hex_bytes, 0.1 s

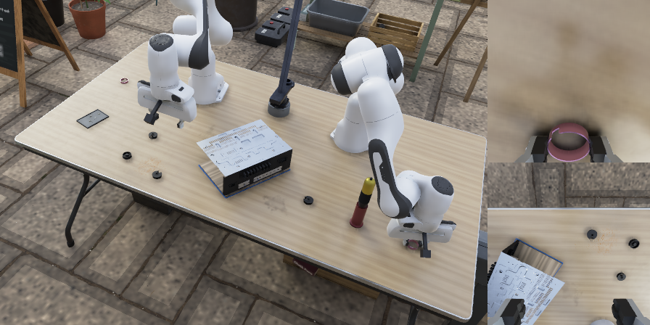R -205 898 1165, 0 100 0, -91 0 42, 80. L 636 1199 928, 0 100 0, -100 0 9, 36. Camera 1215, 3 68 73, 100 -5 0

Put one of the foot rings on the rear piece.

7F98077E680080080048E7F78047A08008008009ED
